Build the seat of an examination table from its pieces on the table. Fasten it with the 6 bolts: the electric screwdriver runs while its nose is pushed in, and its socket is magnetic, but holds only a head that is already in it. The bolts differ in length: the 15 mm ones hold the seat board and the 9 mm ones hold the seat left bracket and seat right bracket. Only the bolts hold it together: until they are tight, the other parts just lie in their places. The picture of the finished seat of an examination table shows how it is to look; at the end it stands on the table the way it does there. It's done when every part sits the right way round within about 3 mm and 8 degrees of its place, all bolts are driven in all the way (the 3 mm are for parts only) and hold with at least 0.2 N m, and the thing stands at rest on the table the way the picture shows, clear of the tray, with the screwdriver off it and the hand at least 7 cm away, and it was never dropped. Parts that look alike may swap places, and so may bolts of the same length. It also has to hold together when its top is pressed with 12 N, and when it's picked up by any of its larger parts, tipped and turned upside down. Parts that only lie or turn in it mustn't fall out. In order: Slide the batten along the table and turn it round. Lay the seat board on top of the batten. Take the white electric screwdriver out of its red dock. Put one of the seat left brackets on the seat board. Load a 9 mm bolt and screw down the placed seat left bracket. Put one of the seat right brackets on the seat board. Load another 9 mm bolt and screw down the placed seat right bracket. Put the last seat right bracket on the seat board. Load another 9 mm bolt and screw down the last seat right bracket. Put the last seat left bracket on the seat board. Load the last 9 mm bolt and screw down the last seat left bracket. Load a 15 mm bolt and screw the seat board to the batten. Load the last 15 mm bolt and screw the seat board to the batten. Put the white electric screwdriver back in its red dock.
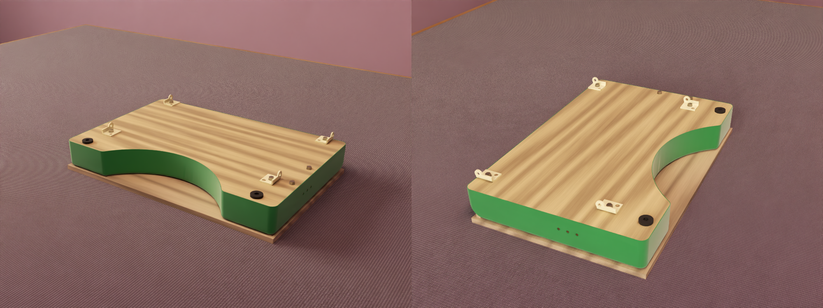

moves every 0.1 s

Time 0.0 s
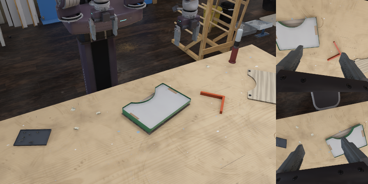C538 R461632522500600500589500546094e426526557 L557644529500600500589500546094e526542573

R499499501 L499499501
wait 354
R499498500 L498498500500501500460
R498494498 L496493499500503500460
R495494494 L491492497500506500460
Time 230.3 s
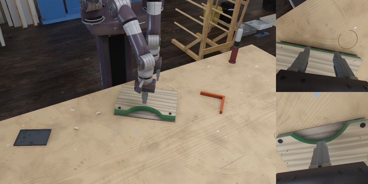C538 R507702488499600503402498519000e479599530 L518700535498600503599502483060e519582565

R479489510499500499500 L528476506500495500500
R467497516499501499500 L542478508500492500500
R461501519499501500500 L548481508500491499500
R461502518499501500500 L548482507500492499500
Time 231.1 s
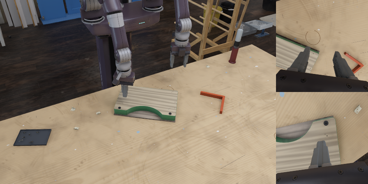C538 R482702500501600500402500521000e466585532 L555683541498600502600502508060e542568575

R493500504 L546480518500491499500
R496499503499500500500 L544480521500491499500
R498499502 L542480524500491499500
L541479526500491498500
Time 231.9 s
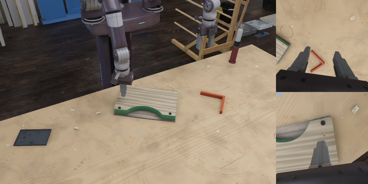C538 R481702500500600499402501521000e465584532 L591667562499600500594501534060e558558595

L531483532500492499500
L527485529500493499500
L521488521501495499500
L514492513501497500500
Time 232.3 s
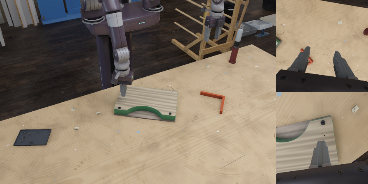C538 R481702500500600499402501521000e465584532 L602661572499600499591501542060e562555603

L508495508501498500500
L504496504
L501497502
hold
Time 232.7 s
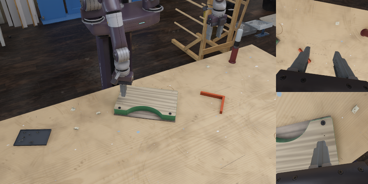C538 R481702500500600499402501521000e465584532 L604660574499600500590501543060e563555604

hold
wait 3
B499504500
B498513501
B496526501
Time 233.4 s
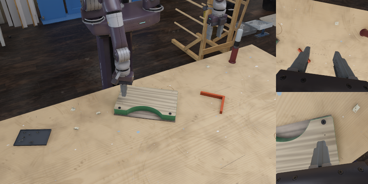C538 R482702501501600500402501520000e468584533 L605660575500600500590500543060e565555605

B494538501
B492549502
B491556503
B491561503
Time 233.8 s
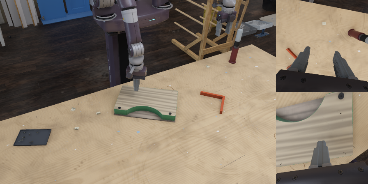C538 R500702513500600499402501520000e485584545 L623660588499600500590501544060e582555617

B491562503
B491561503
B491557503
B492549502
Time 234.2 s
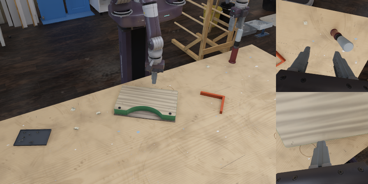C538 R523702529500600499402500519000e507584560 L645660604499600500589501545060e604555633

B494540502
B496529501
B497515501
hold
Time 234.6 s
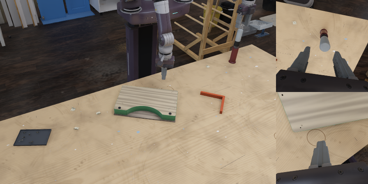C538 R535702536500600499402500519000e518584567 L656660612499600500589501545060e614555641

hold
hold
hold
hold
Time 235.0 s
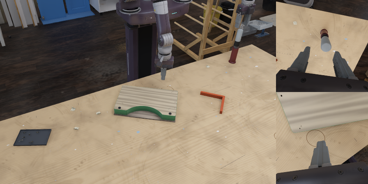C538 R534702536501600500402501519000e518584568 L655660612499600500589500545060e614555641

hold
hold
hold
hold
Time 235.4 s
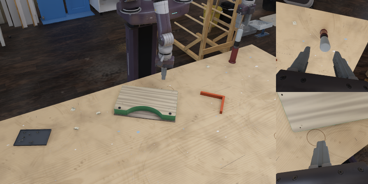C538 R534702536500600499402501519000e518584568 L656660612499600500589501545060e614555641

hold
hold
hold
hold
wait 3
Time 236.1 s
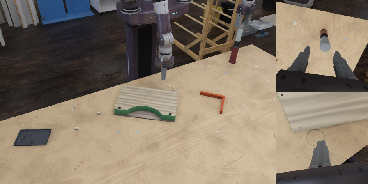C538 R534702536500600499402501519000e518584568 L656660612499600500589501545060e614555641

L499501501
L501510504
L502521508
L503529507
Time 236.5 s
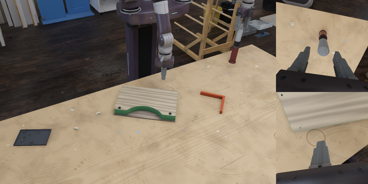C538 R534702536500600499402501519000e518584568 L656667614499600500589501545060e617557641

L502533505
L499534503
L497533501
L498529500
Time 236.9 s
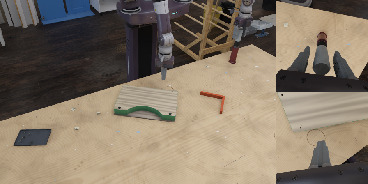C538 R534702536500600499402501519000e518584568 L657682615499600500589501545060e623566638

L499523499
L500515499
L500509500
L499504501
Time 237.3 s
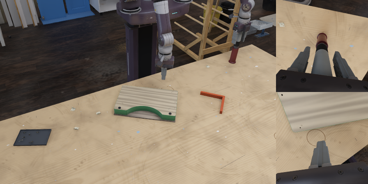C538 R534702536500600499402501519000e518584568 L657688614499600500589501545060e626572635

hold
hold
L499501501500500500460
L499501501500500500460
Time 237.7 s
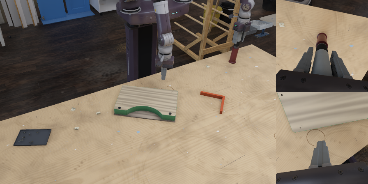C538 R534702536500600499402501519000e518584568 L657688614500600500589500545033e626572636

L499501501500500500460
L499501501500500500490
L499501501500500500490
L499501501500500500490
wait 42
R500497501500501500524 L499498501
R502489503500503500500 L499488501
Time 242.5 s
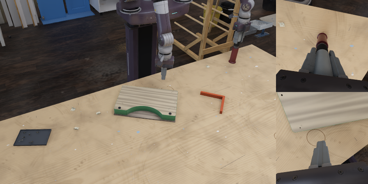C538 R534702536500600500402500519003e518584568 L657688614499600500589501545032e626572636

R507483507500510500500 L499474501
R517489514500525500500 L498460501
R525500522500538500500 L497452500
R529504525500544500500 L498448499
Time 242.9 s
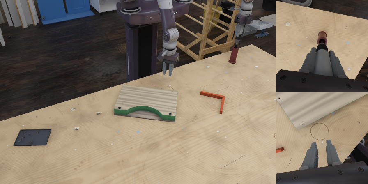C538 R541698542500600499414500551024e523580572 L656673614500600500589500545032e620562639

R529504526500546499500 L501450502
R530504528500546499500 L508455513
R530502528500546499500 L515464525
R531501528501546499500 L519480532
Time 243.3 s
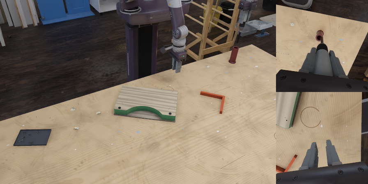C538 R555700553500600499466501594024e532581579 L660655619499600499589501545032e614552647

R531501528501546499500 L519492531
R532502528500546500500 L513498524
R531503528500546499500 L507498516
R530504529501547499500 L503497509
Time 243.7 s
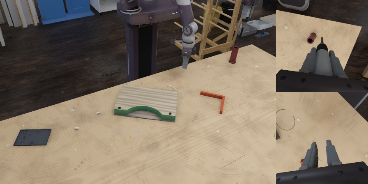C538 R569701565499600499534502594024e541583587 L667654630499600499589501545032e617552652

R530504530501547499500 L501497506
R530504529500546499500
R530503528500546499500
R530503528501546499500
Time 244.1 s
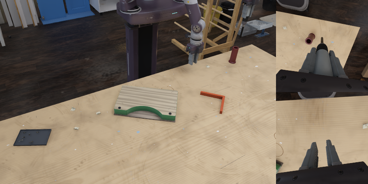C538 R583703578499600499586501550024e549587596 L667653631499600500589501545032e617552652

R529504528501546499500
R529504527500546499500
R530503527500546499500
R530502527500546499500
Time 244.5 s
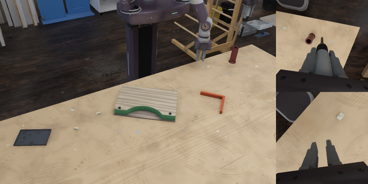C538 R596705589499600500599501483024e556592604 L667653631499600500589501545032e617552652

R530502526500545499500
R527505523500543499500
R521508518500537499500
R511512509500523498500
